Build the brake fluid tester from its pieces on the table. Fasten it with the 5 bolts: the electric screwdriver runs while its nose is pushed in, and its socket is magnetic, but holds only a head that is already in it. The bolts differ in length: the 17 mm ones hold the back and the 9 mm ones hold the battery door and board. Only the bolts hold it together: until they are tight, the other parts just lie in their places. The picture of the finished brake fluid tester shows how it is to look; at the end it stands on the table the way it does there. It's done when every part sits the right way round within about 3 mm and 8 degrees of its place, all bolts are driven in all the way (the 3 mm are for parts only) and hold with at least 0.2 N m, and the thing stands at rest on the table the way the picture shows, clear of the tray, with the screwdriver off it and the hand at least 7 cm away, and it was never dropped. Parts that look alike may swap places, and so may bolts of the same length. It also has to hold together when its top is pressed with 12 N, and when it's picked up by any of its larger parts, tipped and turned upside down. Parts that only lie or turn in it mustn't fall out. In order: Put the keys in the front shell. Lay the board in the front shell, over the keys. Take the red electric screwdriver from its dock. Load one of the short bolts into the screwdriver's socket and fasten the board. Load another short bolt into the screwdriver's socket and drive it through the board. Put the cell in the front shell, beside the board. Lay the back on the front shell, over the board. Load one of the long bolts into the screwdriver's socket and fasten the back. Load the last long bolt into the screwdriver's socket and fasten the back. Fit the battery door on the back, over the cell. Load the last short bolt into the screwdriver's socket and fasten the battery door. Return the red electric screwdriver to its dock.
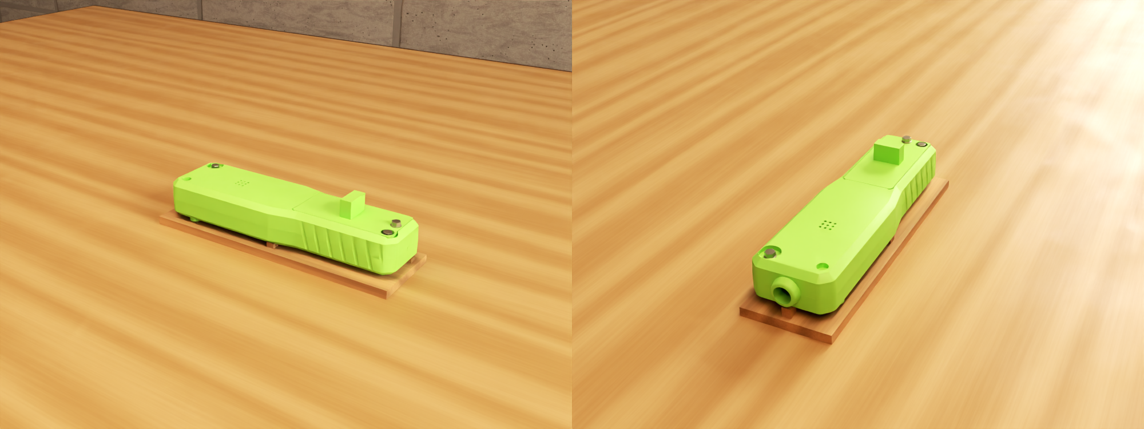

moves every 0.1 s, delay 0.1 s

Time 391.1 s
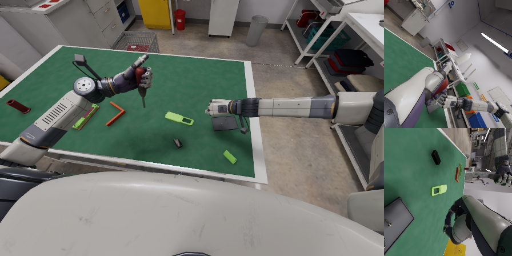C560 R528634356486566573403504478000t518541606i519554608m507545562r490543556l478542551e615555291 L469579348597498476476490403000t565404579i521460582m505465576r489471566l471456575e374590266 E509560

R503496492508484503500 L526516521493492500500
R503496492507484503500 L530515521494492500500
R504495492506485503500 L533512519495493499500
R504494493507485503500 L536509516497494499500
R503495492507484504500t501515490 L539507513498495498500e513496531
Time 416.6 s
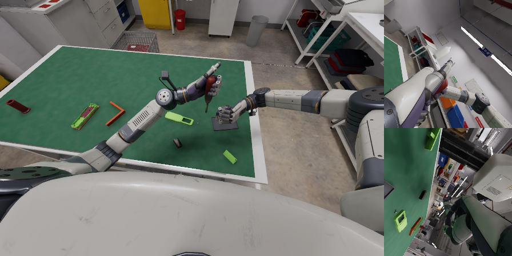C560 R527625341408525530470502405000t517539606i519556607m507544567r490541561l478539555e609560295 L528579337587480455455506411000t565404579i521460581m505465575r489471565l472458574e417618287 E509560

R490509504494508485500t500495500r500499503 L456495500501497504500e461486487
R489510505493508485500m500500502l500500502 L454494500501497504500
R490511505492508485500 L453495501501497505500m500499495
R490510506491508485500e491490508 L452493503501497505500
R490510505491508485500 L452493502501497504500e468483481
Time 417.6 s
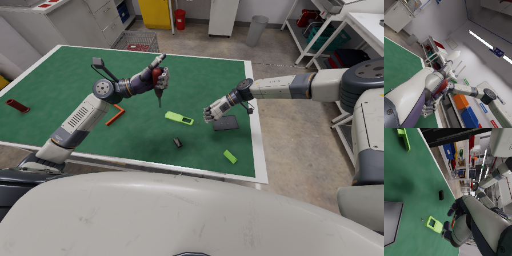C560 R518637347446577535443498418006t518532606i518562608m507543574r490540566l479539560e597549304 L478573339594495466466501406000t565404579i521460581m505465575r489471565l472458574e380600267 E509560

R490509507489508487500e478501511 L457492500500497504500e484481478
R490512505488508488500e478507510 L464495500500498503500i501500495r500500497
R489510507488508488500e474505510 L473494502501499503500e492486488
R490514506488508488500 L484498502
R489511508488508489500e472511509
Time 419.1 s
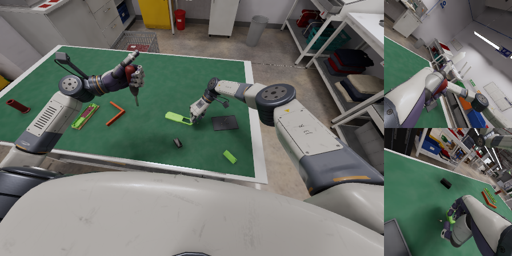C560 R507659354492600496418491443006t518532606i518562608m507543574r490540566l479539560e561574311 L461572340595500469469500405000t565404579i521461581m505465575r489472564l472458574e374594259 E509560

R500501500 L500499499
hold
hold
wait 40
R501502499
R502504497
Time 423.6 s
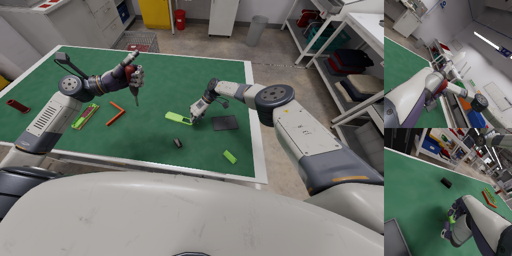C560 R507659354492600497419492443006t518532606i518562608m507543574r490540566l479539560e561574311 L461572339595500469469500405000t565404579i521461581m505465575r489472564l472458574e374594258 E509560

R504508496
R505510495
R503510496
R501509498500499500500e498512496
R500507500
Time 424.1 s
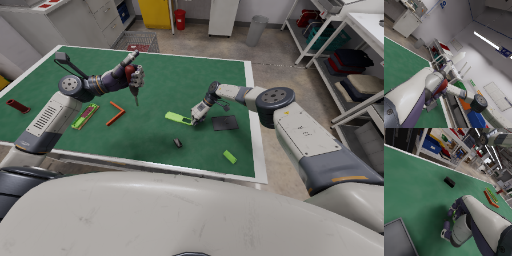C560 R509663352492600497418492443006t518532606i518562608m507543574r490540566l479539560e562576310 L461572339595500469469500405000t565404579i521461581m505465575r489472564l472458574e374594259 E509560

R500506499
R500504500
R500504500e498507497
hold
hold
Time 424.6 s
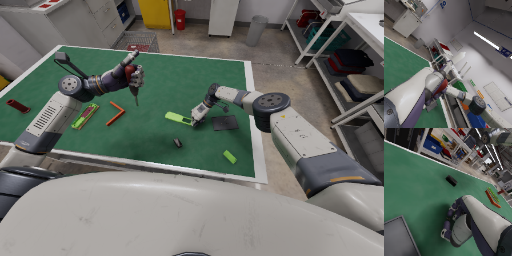C560 R509666352492600497419492442005t518532605i518562608m507543574r490540566l479539560e561580309 L461572339595500469469500405000t565404579i521461581m505465575r489472564l472458574e374594259 E509560

Rt500499502
hold
Rt499499502i499500500
hold
Rt499500501i500499500
Rt500503499i501496498m500500499r500501499l500500499
Rt500505498i501494497m500500497r500500497l501500497
Rt500507498i501493497m500500497
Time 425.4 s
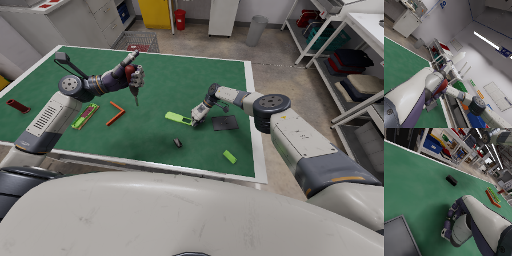C560 R509666352492600497419492442002t518534605i518559607m507543573r490540565l479539559e561580309 L461572339595500469469500405000t565404579i521461581m505465575r489472564l472458574e374594259 E509560

Rt501506499i501495498m500500497r500500497l501501497
Ri501496499m500500497r500500497l501501497
Rt500501500i500499500m500500497
Rt500502499i500497499m500500497r500501497l500500498
Rm500500497l500500498
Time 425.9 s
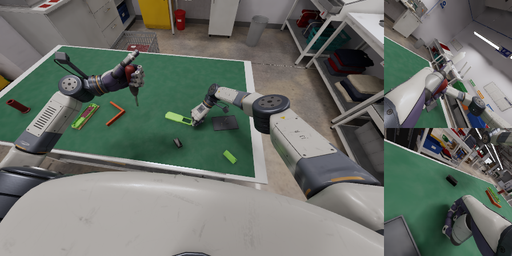C560 R509666352492600497419492442000t518540604i519554605m507543568r490540560l479540554e561581308 L461572339595500469469500405000t565404579i521461581m505465575r489472564l472458574e374594259 E509560

Rt500504499i501495499m500500497r500501497l500500498
Rm500500497l500501498
Rt500505498i501495498m500501498r500501498
Rm500501498l500501499
Rt501506498m500501499r500501499l500501499
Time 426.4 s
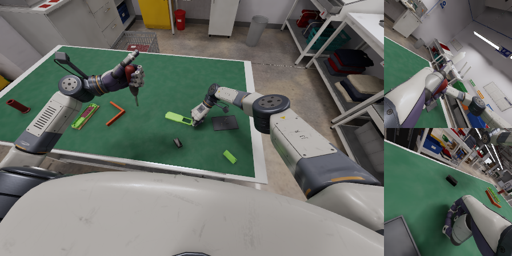C560 R509666352492600497419492442000t518540604i519553606m507544563r490542557l479541551e561581308 L461572339595500469469500405000t565404579i521461581m505465575r489472564l472458574e374594259 E509560

Ri501495497r500501499
hold
Ri501494497
Rt500505497
R500500500
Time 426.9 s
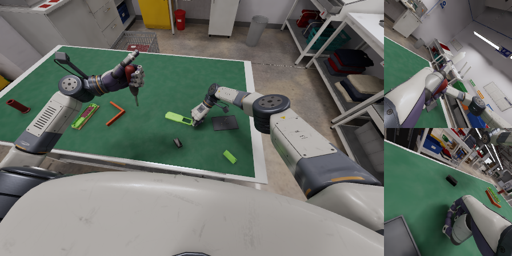C560 R509666352492600497419492442000t518541605i520554607m507545563r490543556l478542551e561581308 L461572339595500469469500405000t565404579i521461581m505465575r489472564l472458574e374594259 E509560

hold
R500499500e503503499
R500498500
R500497499
R500495500
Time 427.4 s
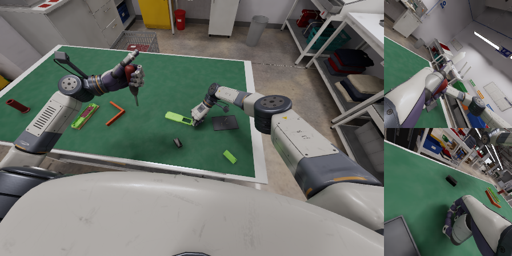C560 R509665352492600497419492442000t518540605i520553607m507545563r490543556l478542551e562581308 L461572339595500469469500405000t565404579i521461581m505465575r489472564l472458574e374594259 E509560

R500492499
R500488499
R500486500
R500487500
R500490500
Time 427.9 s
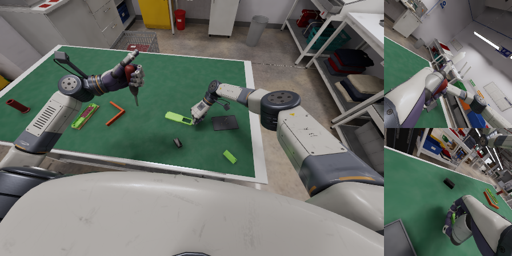C560 R509660352492600497419492442000t518540605i520553607m507545563r490543556l478542551e565577309 L461572339595500469469500405000t565404579i521461581m505465575r489472564l472458574e374594259 E509560

R500494499
hold
hold
hold
R500500500
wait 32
Rt501505498
hold
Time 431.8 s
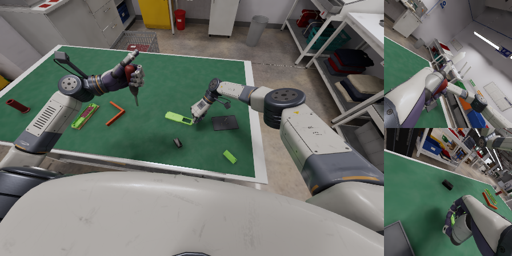C560 R509658352492600497419492442000t518540605i520553607m507545563r490543556l478542551e567576310 L461572339595500469469500405000t565404579i521461581m505465575r489472564l472458574e374594259 E509560

hold
Ri501494496
hold
hold
hold
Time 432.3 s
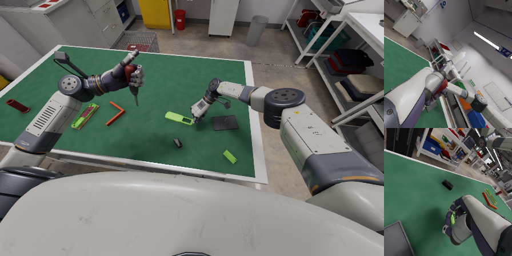C560 R509658352492600497419492442000t518540605i520553607m507545563r490543556l478542551e567576310 L461572339595500469469500405000t565404579i521461581m505465575r489472564l472458574e374594259 E509560

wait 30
Rt501505498
hold
hold
hold
hold
hold
hold
hold
hold
hold
Rt502505497
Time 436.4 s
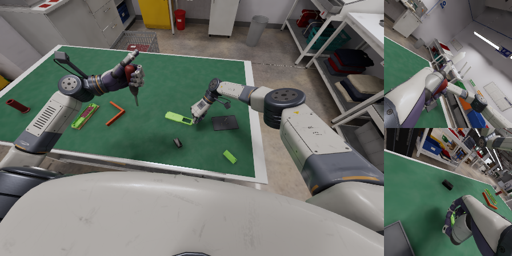C560 R509658352492600497419492442000t518540605i520553607m507545563r490543556l478542551e567576310 L461572339595500469469500405000t565404579i521461581m505465575r489472564l472458574e374594259 E509560

hold
hold
hold
hold
hold
